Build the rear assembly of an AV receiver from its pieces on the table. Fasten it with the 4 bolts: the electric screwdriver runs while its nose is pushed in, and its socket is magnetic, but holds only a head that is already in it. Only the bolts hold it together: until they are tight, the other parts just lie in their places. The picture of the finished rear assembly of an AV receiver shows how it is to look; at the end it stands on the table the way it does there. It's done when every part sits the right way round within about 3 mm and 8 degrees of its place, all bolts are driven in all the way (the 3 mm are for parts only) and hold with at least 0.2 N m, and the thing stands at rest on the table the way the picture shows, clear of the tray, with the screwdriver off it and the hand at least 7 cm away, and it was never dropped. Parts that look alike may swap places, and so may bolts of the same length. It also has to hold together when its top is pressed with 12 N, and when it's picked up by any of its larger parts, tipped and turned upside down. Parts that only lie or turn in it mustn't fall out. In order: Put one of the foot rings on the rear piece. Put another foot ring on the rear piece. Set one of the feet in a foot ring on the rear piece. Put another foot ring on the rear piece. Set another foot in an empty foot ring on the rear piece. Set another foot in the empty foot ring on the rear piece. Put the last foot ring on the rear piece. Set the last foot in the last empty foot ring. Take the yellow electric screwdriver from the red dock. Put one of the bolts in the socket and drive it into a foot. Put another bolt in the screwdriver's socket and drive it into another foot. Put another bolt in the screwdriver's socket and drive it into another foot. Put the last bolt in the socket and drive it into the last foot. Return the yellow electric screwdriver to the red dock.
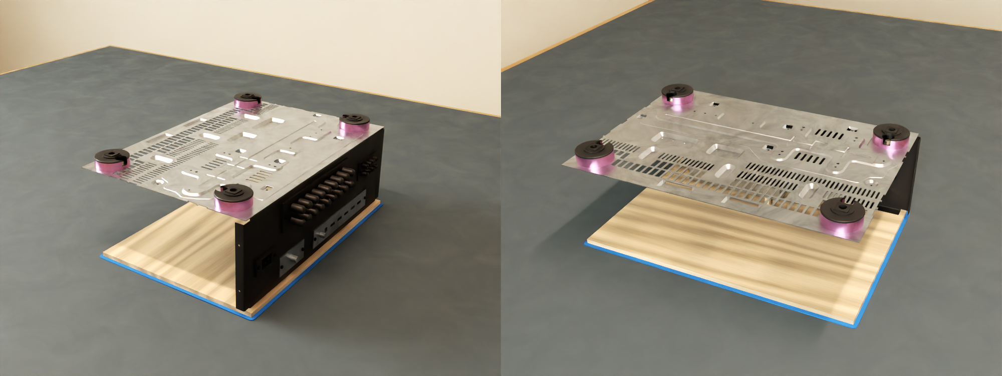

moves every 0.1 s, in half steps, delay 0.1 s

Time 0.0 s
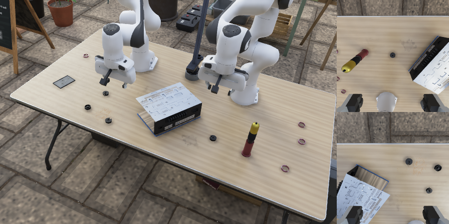C543 R449733538500600501410499543080e462653654 L564713506500600500409500542080e626645608

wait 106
L504498494500500500476
L514492483
L528496465500498500500
L543510445500496500500
L555526433500492500500
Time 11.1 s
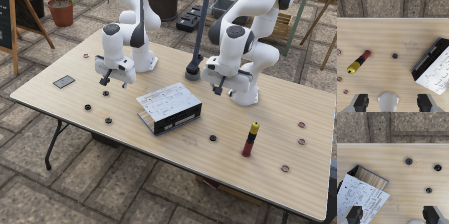C543 R449733538500600501410499543080e462653654 L570713499500600500409500541056e626645604

L564536432500490500500
L565544435500490500500
L568548436500492500500
L571552439500492500500
L573556443498490501500
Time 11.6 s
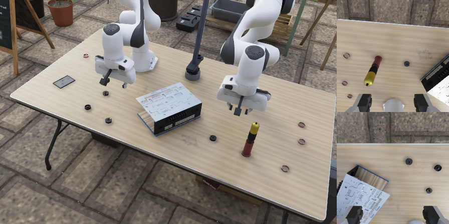C543 R449734538500600501409499543080e462653654 L587724481500600501406500534056e623647593

L574560449498490501500
L575562457497490499500
L577562465497490499500
L578560474500490500500
L580562479500490500500
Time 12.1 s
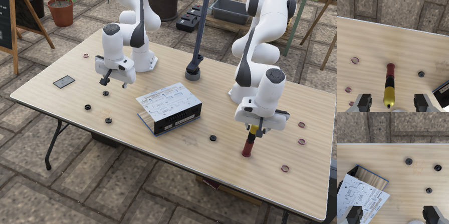C543 R449733538500600501410499543080e462653654 L607740471500600500403500525056e624650583

L584564482499492498500
L586566487497492499500
L586564496498490501500
L585564503500490500500
L583566509500490500500
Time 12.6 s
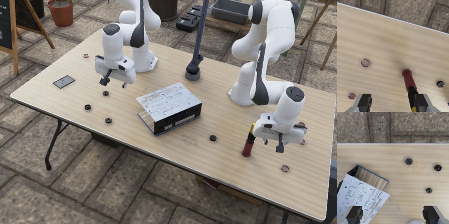C543 R449733538500600501410499543080e462653654 L628756468500600500402500518056e625653577

L581568509497490499500
L585568512499490498500
L581568514500492500500
L580570517500494500500
L574566517
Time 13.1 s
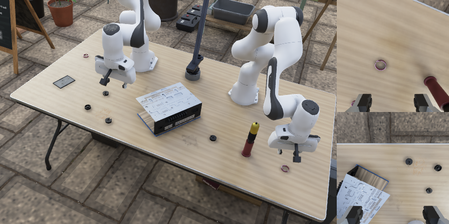C543 R449733538500600501410499543080e462653654 L649774471500600500401500510056e629658569

L560556517
L543546513
L529538511
L517530508
L509522505
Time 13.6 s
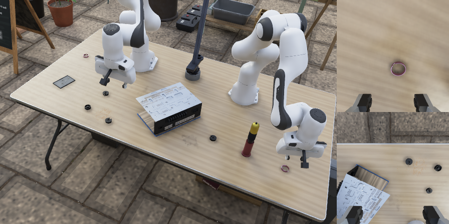C543 R449733538500600501409499543080e462653654 L663788475500600500400500509056e633663561

L503518501
hold
hold
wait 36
L499504503500498500500
L497514508503492501500e490506493
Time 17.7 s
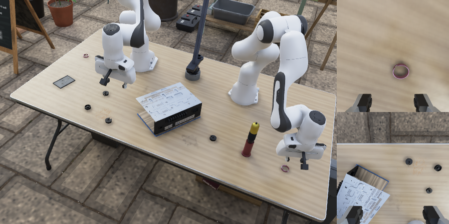C543 R449733538500600501410499543080e462653654 L663790475500600500400500509056e633664560

L496530515506482504500e478516481
L494544520511472504500e463524473
R500500500 L495550524512464501500e450532468
L495548522511460500500e435538468
L496540515505456498500e423542471
